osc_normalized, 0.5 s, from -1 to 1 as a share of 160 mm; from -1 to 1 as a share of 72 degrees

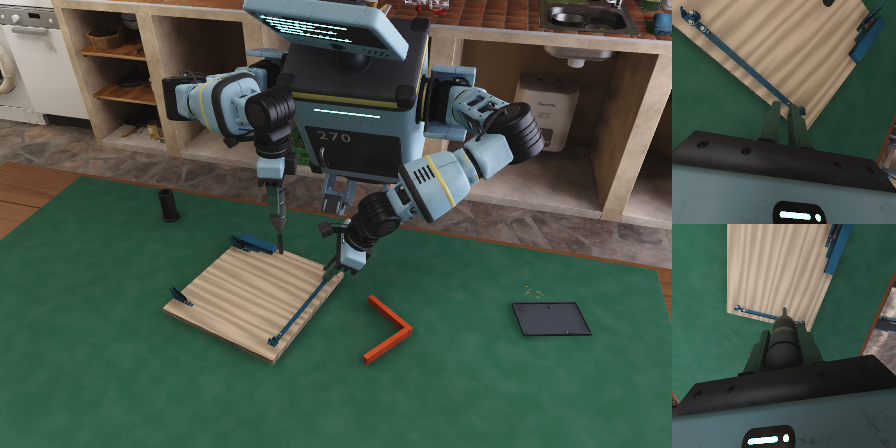R 537 -54 267, 1 -3 -100, -97 -24 0, 35. L 516 51 83, 1 -52 -85, -96 -25 14, 12. Base. Camera 1361 321 889, -76 -23 -60, -28 96 -1

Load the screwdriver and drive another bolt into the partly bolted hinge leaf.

[-0.145, 0.259, 0.114, 0.000, 0.000, 0.010, 0.54, -0.153, 0.697, -0.027, 0.097, 0.071, 0.133, 0.78, 0.000, 0.000, 0.000]
